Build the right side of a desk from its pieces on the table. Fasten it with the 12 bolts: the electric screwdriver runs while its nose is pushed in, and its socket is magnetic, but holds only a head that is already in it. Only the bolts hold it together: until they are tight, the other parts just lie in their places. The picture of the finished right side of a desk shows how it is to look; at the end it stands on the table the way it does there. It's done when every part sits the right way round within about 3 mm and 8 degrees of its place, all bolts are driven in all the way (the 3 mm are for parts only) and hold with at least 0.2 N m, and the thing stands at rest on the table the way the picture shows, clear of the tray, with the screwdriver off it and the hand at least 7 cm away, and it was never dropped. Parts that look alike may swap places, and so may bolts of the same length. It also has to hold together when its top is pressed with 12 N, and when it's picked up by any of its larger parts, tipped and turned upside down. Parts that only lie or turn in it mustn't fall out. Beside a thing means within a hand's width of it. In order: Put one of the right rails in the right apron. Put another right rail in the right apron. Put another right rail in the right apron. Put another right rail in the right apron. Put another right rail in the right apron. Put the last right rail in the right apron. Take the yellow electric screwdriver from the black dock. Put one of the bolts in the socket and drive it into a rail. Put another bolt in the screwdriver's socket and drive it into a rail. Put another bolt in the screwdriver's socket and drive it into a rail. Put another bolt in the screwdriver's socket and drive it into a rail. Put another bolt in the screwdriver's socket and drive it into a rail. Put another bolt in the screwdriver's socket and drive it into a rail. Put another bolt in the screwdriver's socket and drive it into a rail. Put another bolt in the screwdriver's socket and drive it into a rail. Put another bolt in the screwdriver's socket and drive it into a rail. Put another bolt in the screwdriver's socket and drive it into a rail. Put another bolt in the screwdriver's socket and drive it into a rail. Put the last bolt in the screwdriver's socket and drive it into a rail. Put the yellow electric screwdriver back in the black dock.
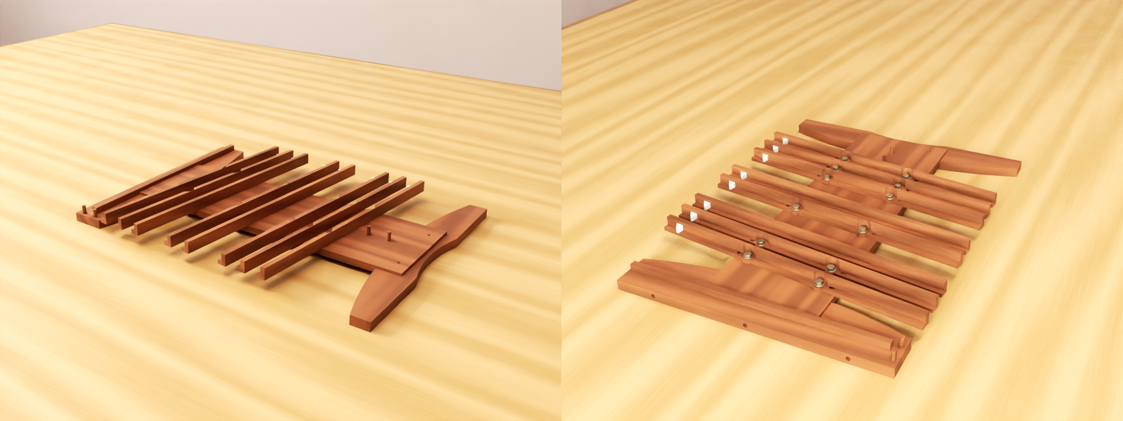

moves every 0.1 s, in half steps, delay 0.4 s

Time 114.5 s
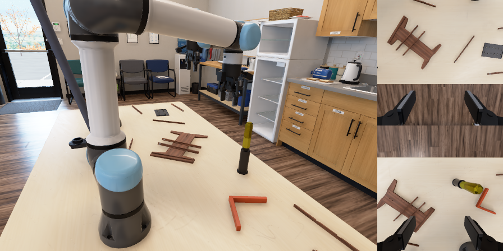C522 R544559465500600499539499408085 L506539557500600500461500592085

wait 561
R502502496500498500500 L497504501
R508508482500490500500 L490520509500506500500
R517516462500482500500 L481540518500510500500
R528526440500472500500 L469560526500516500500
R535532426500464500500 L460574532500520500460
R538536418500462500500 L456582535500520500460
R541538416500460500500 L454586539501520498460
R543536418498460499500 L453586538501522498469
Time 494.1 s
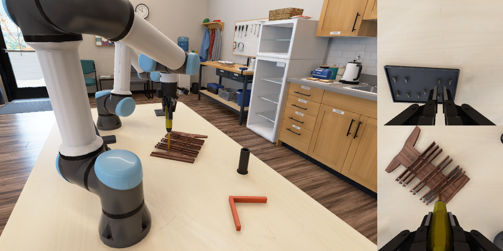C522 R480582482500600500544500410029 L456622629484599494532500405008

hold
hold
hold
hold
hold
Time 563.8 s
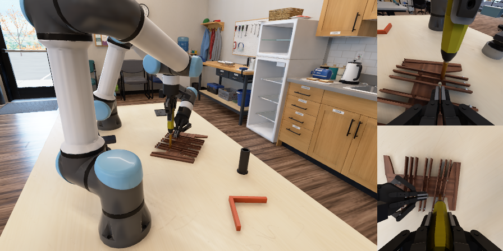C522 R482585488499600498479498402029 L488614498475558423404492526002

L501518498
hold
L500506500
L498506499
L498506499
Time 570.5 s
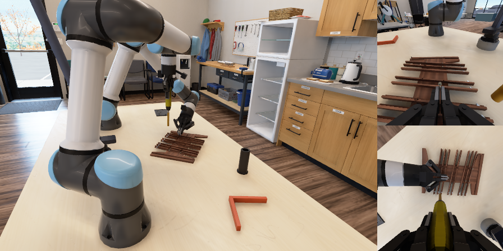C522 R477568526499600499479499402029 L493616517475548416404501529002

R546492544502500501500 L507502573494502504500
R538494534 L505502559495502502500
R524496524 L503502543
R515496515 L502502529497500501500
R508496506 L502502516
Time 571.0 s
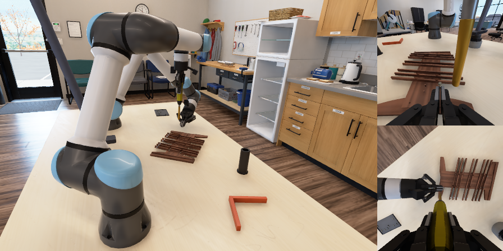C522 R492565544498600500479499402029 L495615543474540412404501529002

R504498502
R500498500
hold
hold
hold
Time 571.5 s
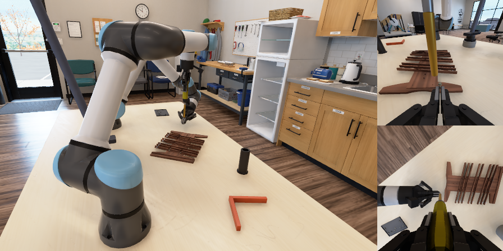C522 R498564550497600500479500402029 L496615554473537411404500529002

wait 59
R500500500500496500500
R495504502500484500500
R492510503500472500500
R490514502502464501500
R490512502502462501500
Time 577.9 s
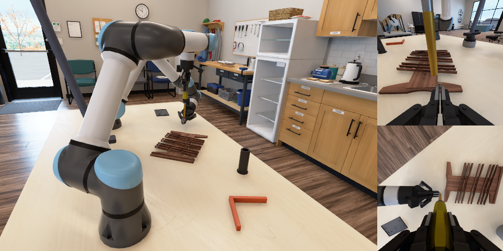C522 R498564550498600500479500402029 L496616554473537411404500529002

R495508502503468499500
R499508502501476498500
R500506500500484500500 L500498500
R500502500500492500500
hold
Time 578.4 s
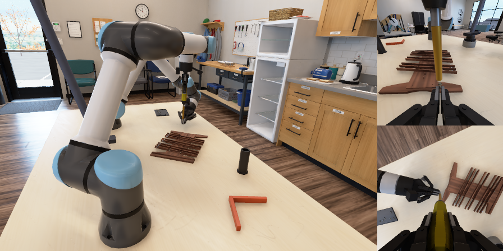C522 R496567551497600500505500400029 L496616554473537411404500529002

hold
hold
hold
hold
hold
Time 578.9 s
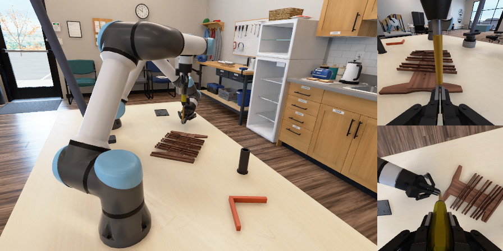C522 R496568551498600500518501402029 L496615554473537411404500529002

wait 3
R500500500
R498502499
R498502499
R500502500
hold
R501500498
hold
R498502499
hold
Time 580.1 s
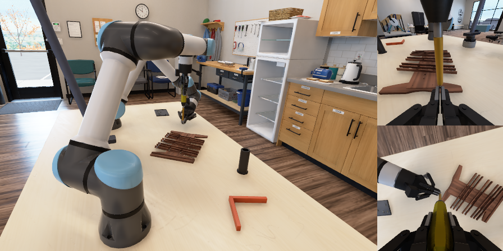C522 R496569551498600500518501402029 L496615554473537411404500529002

R500502500
R500502500
hold
R498502499
hold
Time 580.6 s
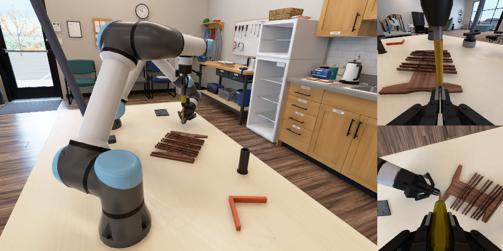C522 R496570551498600500518501402029 L496615554473537411404500529002

hold
hold
R500500500
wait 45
L500498500499500502514
L500500500500500500508
hold
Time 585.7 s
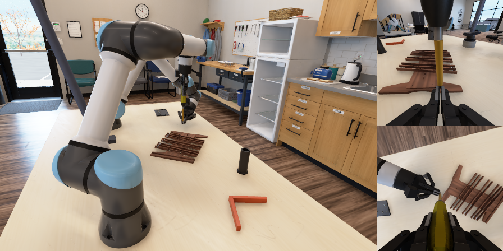C522 R496570551498600500518501402029 L496616554473538411404500529002

R501494492 L504494511
R503488479 L511484529
R502488455 L508482547506498507500
R499496428 L494484559513496519500
R498500410 L474490569527490534500
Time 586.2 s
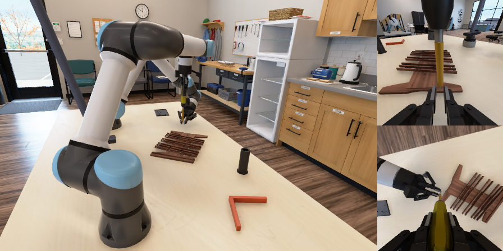C522 R496570550498600500518501402029 L496615554473538411404500529014

R500500402499500497500 L451498581543482547495
R500500400 L441502585553476554500
R502500400 L438502586556472555500
R502500400 L439502589559468554500
R500500402 L440500592561464551500
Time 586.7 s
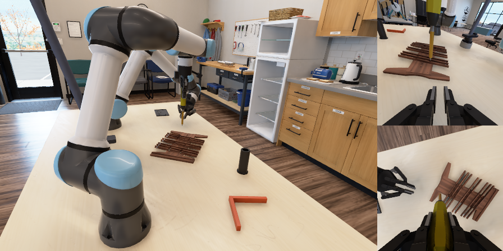C522 R496570533498600501518501402029 L493612570471545416405478521014

R500498400496500498500 L441500594561460546500
R500498400 L444502593560458542500
R501498404499500497500 L444502593564456539500
R501500413 L445498591564454534500
R499508432 L445498591563450530500
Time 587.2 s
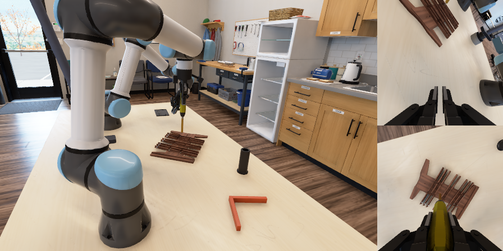C522 R496571506499600501518501402029 L477612594466569436429437470008

R501518452 L446502594563448526500
R502522475 L445504591561446520500
R502520490 L444502587561446516500
R500512500 L452504570553454513500
L460512552544462509500
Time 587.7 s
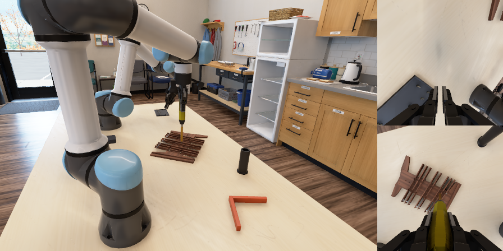C522 R496572483500600501518501402029 L461612620464586464476454415008

R500498500 L469524530529476504500
L475538511
R500498500 L483540499504500500500
L486532496
L492516499
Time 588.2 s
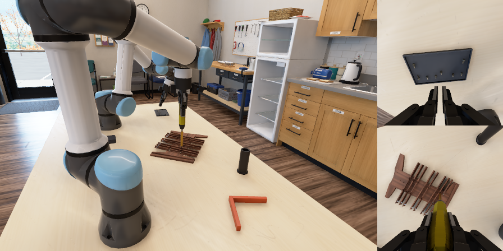C522 R496576481500600500518500402029 L448614639464592489521497402008

hold
hold
hold
hold
hold
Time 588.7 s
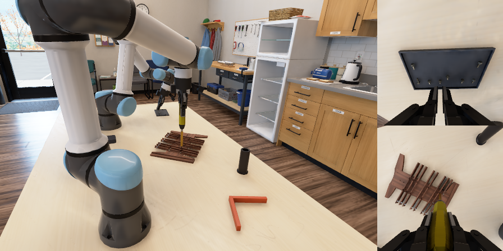C522 R496576481500600500518500402029 L444622639464593491523500403008

hold
hold
hold
hold
hold
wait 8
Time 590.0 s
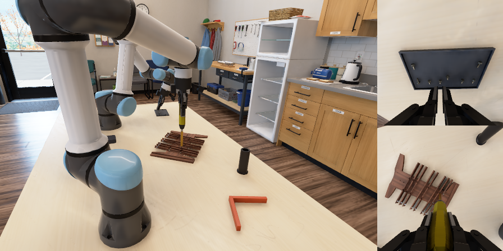C522 R496576481500600500518500402029 L445622639464593492523500403008

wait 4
R500502500
R500506500
R502508501
R502510501
R500510500
R500510500
R500510500
R502510501
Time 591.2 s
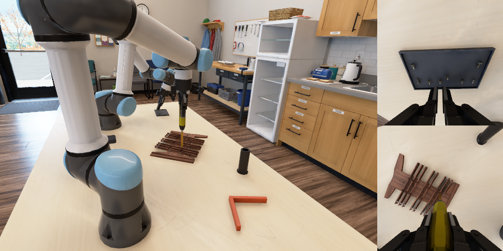C522 R496578481500600500518500402029 L445622639464593492523500403008

R501508503
R499508502
R500506500
R500506500
R502506501
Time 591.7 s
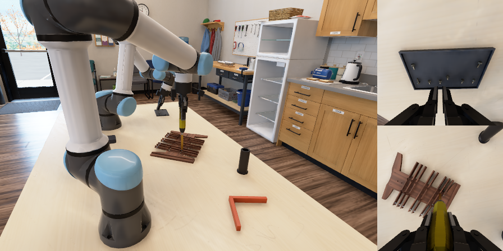C522 R497581481500600500518500402029 L445622639464593492523500403008

R502506501
R500506500
R500506500
hold
hold
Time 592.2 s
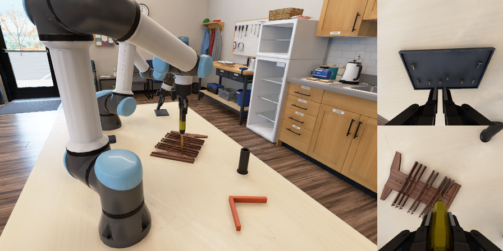C522 R497583481500600500518500402029 L445622639464593492523500403008

hold
R500506500
R500508500
R500508500
hold
R500508500
hold
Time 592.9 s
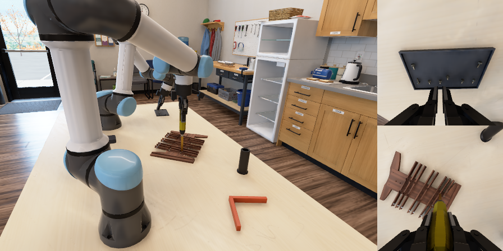C522 R497583481500600500518500402029 L445622639464593492523500403008

R500508500
hold
R500508500
hold
R500508500
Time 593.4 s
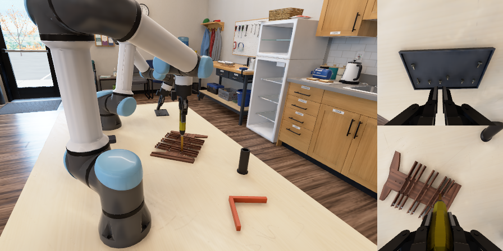C522 R497584481500600499518499402029 L445622639464593492523500403008

R500510500
hold
hold
hold
hold
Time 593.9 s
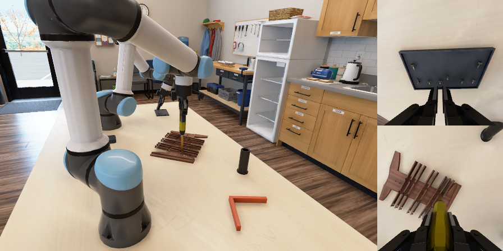C522 R497584481500600499518499402029 L445622639464593492523500403008

hold
hold
hold
R500508500
hold
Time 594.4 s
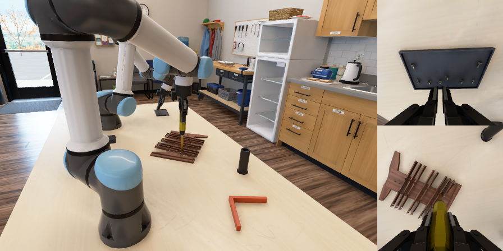C522 R497584481500600499518499402029 L445622639464593492523500403008

hold
R500508500
hold
hold
R500508500
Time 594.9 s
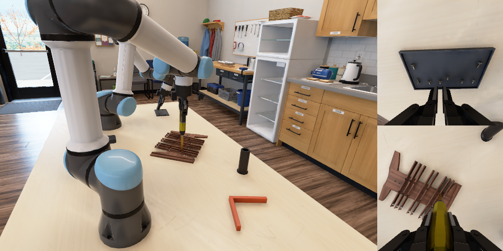C522 R497584481500600499518499402029 L445622639464593492523500403008

hold
hold
R500508500 L498504499
L495510498500504500500
L491514496
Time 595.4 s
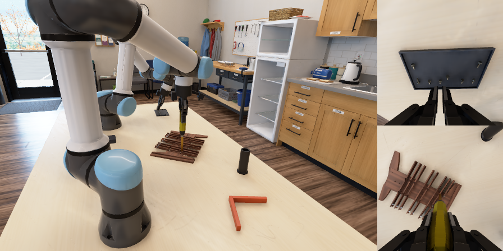C522 R497585481500600499518499402029 L445622639464593492523500403008

R500508500 L491514496500502500500
L494510499
L497506501
L499504502
R500508500 L500504500
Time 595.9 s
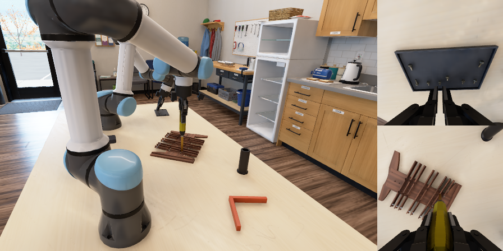C522 R497585481500600499518499402029 L443624638464593492521500402008

L500504500
hold
L500502500
hold
R500508500
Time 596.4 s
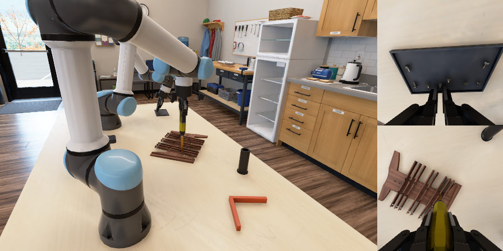C522 R497585481500600499518499402029 L443625638464593492521500402008

hold
hold
hold
hold
hold
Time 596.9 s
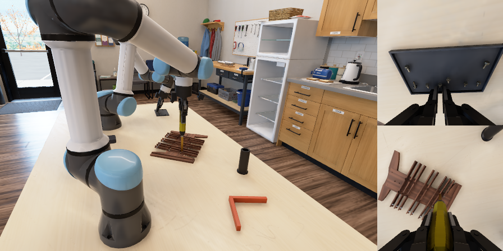C522 R497585481500600499518499402029 L443626638464593492521500402008

hold
L502500501
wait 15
L498500499500500500495
hold
L499500502500500500494
hold
R500508500 L500500500
hold
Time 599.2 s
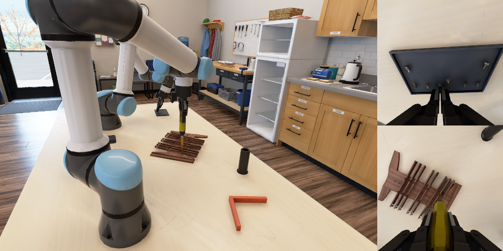C522 R497585481500600499518499402029 L443626638464593492521500402002

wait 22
L502492501
L508476501
L511456500
L510438498
L511438481494506499500
L520458445481520498500
